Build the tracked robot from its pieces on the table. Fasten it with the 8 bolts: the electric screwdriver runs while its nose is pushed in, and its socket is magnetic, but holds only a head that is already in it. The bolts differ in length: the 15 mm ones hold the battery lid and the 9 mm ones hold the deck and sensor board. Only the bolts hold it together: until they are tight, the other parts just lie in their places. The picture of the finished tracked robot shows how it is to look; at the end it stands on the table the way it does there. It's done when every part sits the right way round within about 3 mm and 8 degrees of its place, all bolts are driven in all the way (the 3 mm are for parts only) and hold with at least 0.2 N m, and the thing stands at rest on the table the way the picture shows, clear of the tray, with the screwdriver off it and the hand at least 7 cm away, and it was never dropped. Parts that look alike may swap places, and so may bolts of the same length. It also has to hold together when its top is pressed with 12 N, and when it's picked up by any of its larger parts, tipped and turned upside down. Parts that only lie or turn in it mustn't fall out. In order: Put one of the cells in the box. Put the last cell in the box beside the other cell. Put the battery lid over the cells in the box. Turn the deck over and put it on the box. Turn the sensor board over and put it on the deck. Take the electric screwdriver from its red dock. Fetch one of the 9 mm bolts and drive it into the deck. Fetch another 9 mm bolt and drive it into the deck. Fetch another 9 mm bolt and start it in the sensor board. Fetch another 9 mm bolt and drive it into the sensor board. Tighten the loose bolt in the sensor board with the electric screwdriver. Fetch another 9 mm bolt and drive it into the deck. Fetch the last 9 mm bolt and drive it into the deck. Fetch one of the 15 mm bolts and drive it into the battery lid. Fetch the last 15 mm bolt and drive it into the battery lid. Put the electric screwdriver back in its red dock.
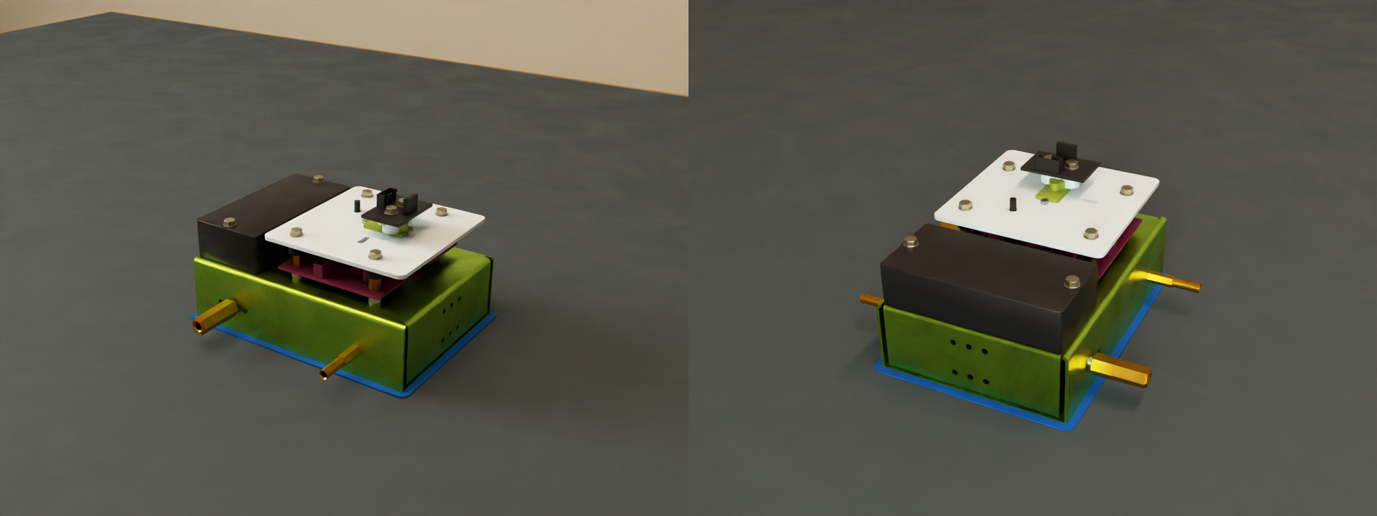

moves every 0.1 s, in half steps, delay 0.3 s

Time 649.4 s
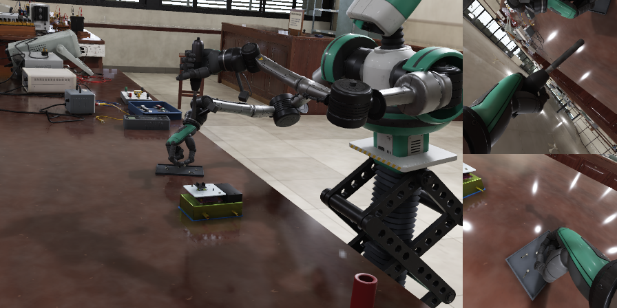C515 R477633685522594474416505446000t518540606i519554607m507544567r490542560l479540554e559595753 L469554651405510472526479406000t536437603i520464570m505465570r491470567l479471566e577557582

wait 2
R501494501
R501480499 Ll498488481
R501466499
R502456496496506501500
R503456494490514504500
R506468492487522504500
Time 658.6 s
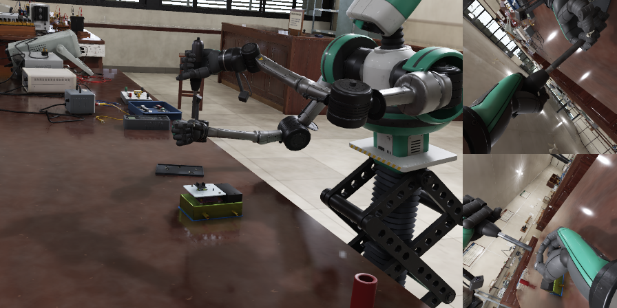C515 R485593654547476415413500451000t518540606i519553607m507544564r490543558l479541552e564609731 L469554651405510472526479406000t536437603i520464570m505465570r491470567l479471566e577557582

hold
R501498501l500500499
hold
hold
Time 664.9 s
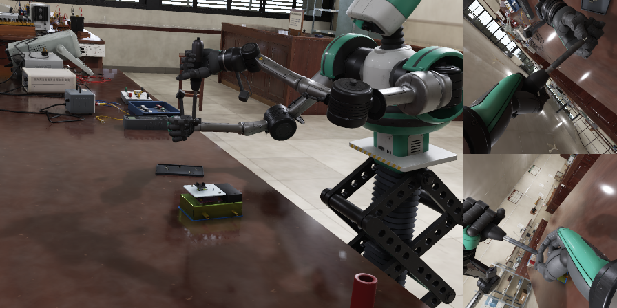C515 R485590654564476427424500435000t518541606i519553607m507544564r490543557l478541552e554601727 L469554651405510472526479406000t536437603i520464570m505465570r491470567l479472565e577556582

R501496501500512500500
R503498500500504500500 Lr499490484
R503502500500496500500
R501506499
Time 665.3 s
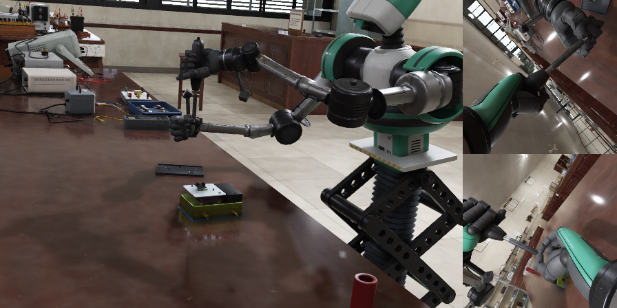C515 R485589654556476421418500443000t518541606i519553608m507544564r490543557l478541552e559605730 L469554651405510472525479406000t536437603i520464570m505465570r491470567l479472565e577556582

R501508499 Ll499487482
R501510499
R501510501
R501506501
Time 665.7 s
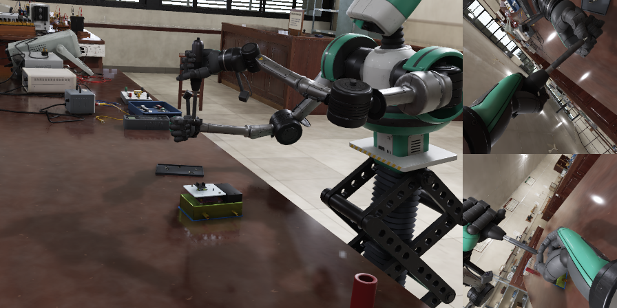C515 R485591654557476421419500442000t518541606i519553607m507544564r490543557l478541552e559605730 L469555651405510472526479406000t536437603i520464570m505465570r491470567l479472565e577556582

R500506503
R500504500
R501496499
hold
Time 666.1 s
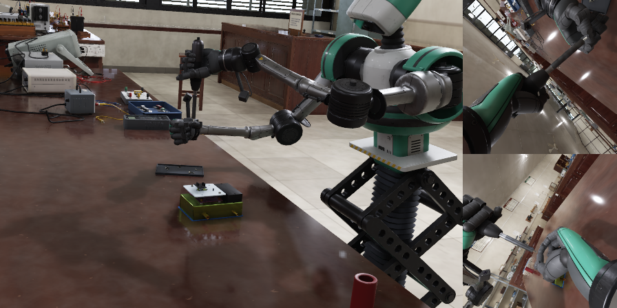C515 R485593654557476421419500442000t518541606i519552607m507544564r490543557l478541552e559605729 L469554651405510472526479406000t536437603i520464570m505465570r491470567l479471565e577556582

Ll498488483
R501498501
hold
Lr499490484
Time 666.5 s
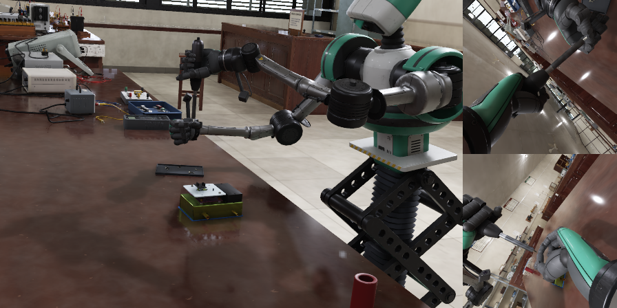C515 R485592654557476421419500442000t518541606i519552607m507544564r490543557l478541552e559605729 L469554651405510472526479406000t536437603i520464570m505465570r491470567l479471565e577556582

hold
hold
hold
hold
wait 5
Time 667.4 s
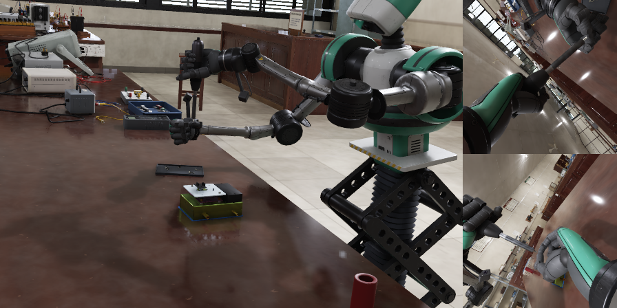C515 R485592654556476421419500442000t518541606i519552607m507544564r490543557l478541552e559605729 L469554651405510472526479406000t536437603i520464570m505465570r491470567l479471566e577556582

hold
hold
hold
hold
Ll498488482
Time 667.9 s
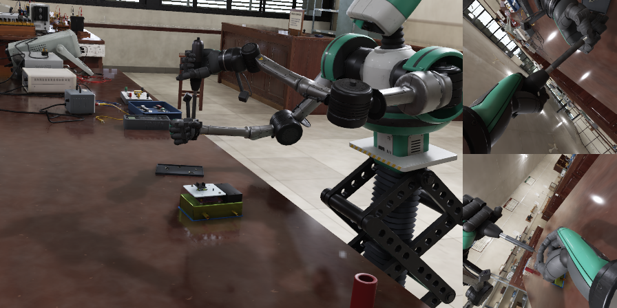C515 R485592654556476421419500442000t518541606i519552607m507544564r490543557l478541552e559605729 L469554651405510472526479406000t536437603i520464570m505465570r491470567l479471566e577556582

hold
hold
hold
hold
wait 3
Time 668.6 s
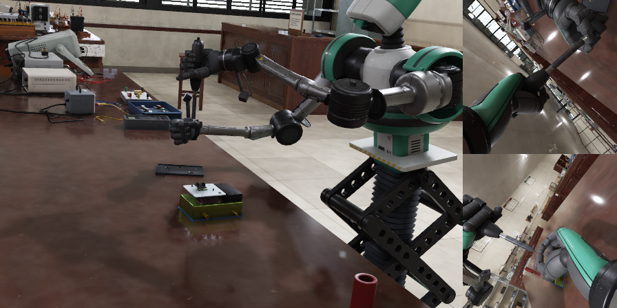C515 R485592654556476421419500442000t518541606i519552607m507544564r490543557l478541552e559605729 L469554651405510472526479406000t536437603i520464570m505465570r491470567l479471566e577556582

Ll499488482
hold
hold
hold
hold
hold
Ll498488482
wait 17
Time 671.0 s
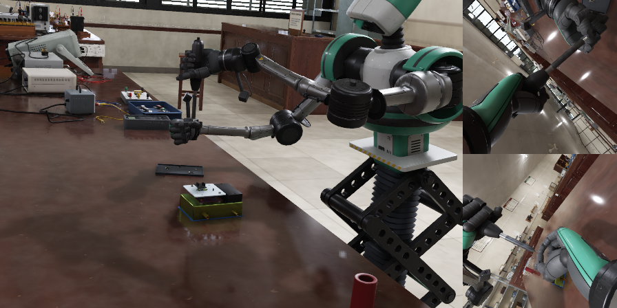C515 R485592654556476421419500442000t518541606i519552607m507544564r490543557l478541552e559605729 L469554651405510472526479406000t536437603i520464570m505465570r491470567l479471566e577556582

hold
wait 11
Li502493486l499488482
hold
R495504510t500502499i500499500m500500501r500500501l500500501 L501486499
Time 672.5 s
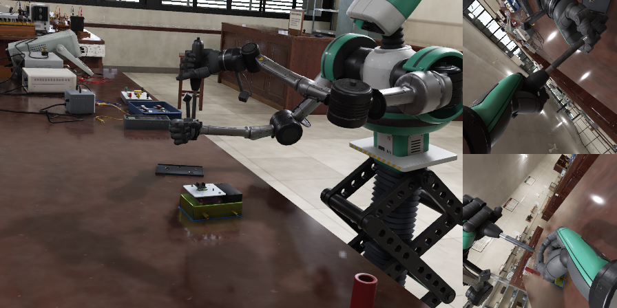C515 R485592654556476421419500442000t518541606i519552607m507544564r490543557l478541552e559605729 L469554651405510472526479406000t536437603i520464570m505465570r491470567l479471566e577556582

R486512521t499500500i500501501m499501504r499500503l501499504 L501470499
R479514533503498500500t500493501i499508501m500497506r500499505l501498506 L505472482
R477514537510494499500t500490501i499510501m500499508l500499504 L509490459i501493486
R480506532517488498500 L511514435
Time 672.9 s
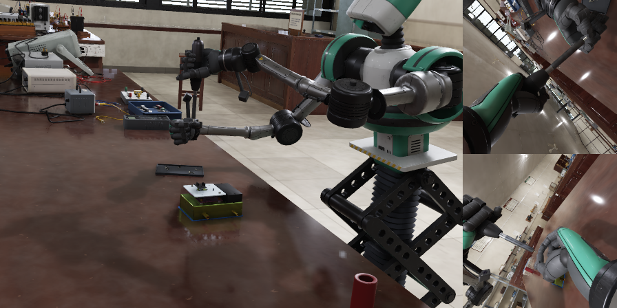C515 R485593655557476421419500442000t518541606i519552607m507544564r490543557l478541552e559605729 L469554651405510472526479406000t536437603i520464570m505465570r491470567l479471566e577556582

R489500521526482495500t500498500i500501500m500501504r500500502l500500502 L512530418
R495494515531480496500t500501500i499500500l501499503 L515538410
R497492514533480497500t500501500i500499500r500500502 L516538409501500499500
R498494515534482496500l500500501 L518538410l498488482
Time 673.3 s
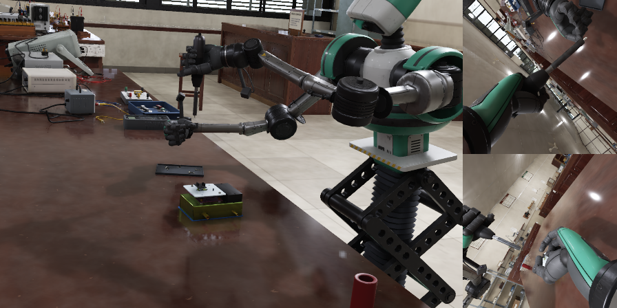C515 R480596662561482423423506437005t518532607i518561608m507543573r490542562l478540557e551598731 L470553641405510472526479406000t536437603i520464570m505465570r491470567l479471566e582556573

R498496515534484496500r500499501 L516540409
R497498517535486497500r500499501 L515542407
R497498517537490499500 L516542409
R497500514537492499500r500499501 L515540413
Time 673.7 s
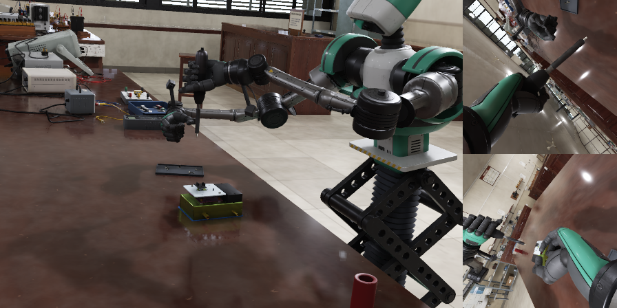C515 R480595665571497430432525431004t518533607i518560608m507543574r490542565l479539559e544589733 L474561621404510472526480405000t536437603i520464570m505465570r491470567l479471565e594559561

R498504515537494499500 L513536420
R498504515538496500500 L512534440
R498506515538498500500 L511536462
R498506515538498500500 L509534481
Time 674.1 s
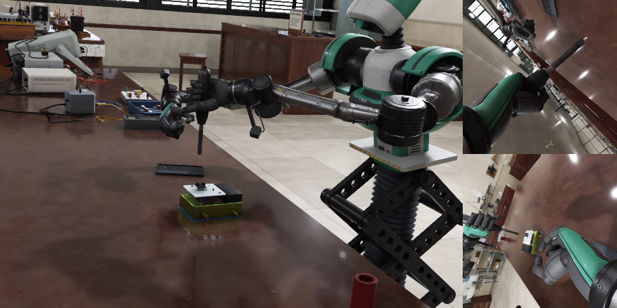C515 R479596669576512436437542434004t518533607i518560608m507543574r490540566l479539559e541583734 L476570604405510472526480405000t536437603i520464570m505465570r491470567l479471565e602559555

R497506514538500503500 L507530490
R498506515537504504500 L506518497i501493486
R499508517537506504500
R501510516537508504500 L501498501
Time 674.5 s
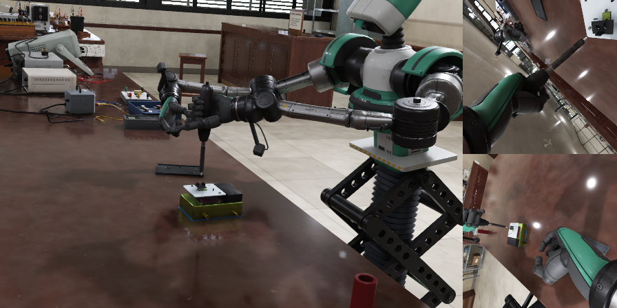C515 R479598672577528443439560447004t518533607i518560608m507543574r490540566l479539559e538577736 L479577595405510472526480405000t536437603i520464570m505465570r491470567l479471565e607560552

R499510517537508507500e498482518
R501510516535510508500
R499510517535512508500
R501510516534514510500
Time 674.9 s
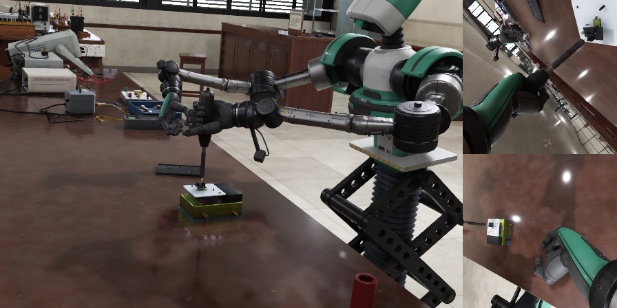C515 R478601676573547450435570471004t518533607i518560608m507543574r490540566l479539559e537573739 L479580594405510472526480406000t536437603i520464570m505465570r491470567l479471565e608562552

R501510516532514511500
R501510516531516512500
R501510516532516514500
R502510514531518515500
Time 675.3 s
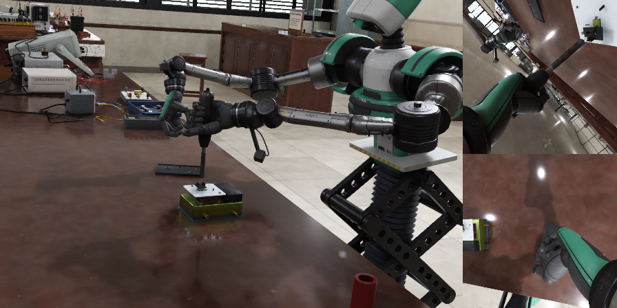C515 R478605680565563458429570495004t518533607i518560608m507543574r490540566l479539559e538571743 L479580594405510472526480406000t536437603i520464570m505465570r491470567l479471565e608562552

R501510513529518517500
R502512514526518517500 Li500493486
R504514516525520518500
R504516516526520519500
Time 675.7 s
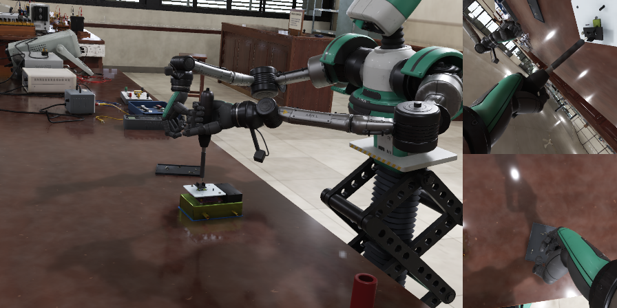C515 R477607683555576466424562517004t518533607i518560608m507543574r490540566l479539559e538571745 L479580594405510472526480406000t536437603i520464570m505465570r491470567l479471565e608562552

R502516514525520521500
R501518516523520522500
R502520517522520523500
R504524519520520525500 Li501493486
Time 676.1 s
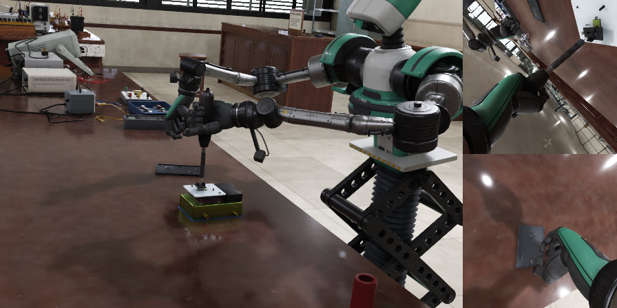C515 R477611687539589475420546539004t518533607i518560608m507543574r490540566l479539559e539571748 L479580594405510472526480406000t535437603i519464570m505465570r491470567l479471565e607562552

R505528517519520523500
R504532516517520525500
R504534516517520528500e506510503
R504538516515518527500
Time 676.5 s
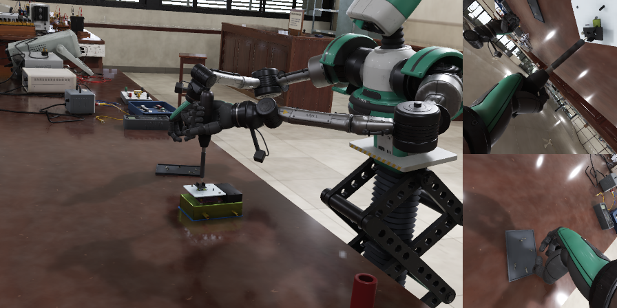C515 R476617691518598487422522559004t518533607i518560608m507543574r490540566l479539559e541573750 L479580594405510472526480405000t535437603i519464570m505465570r491470567l479471565e607562552

R504542513512514525500
R503544509508510514500
R503542503 Lr500490484
R501526501
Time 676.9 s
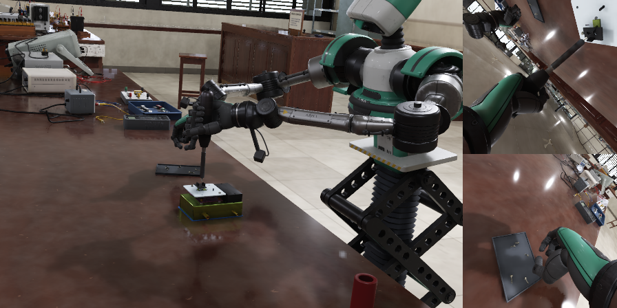C515 R476624695497600497429500571004t518533607i518560608m507543574r490540566l479539559e543576750 L479580594405510472526480406000t535437603i520464570m505465570r491470567l479471565e607562552

R501510501
R500500500 Lr499490484
Li502493486
hold
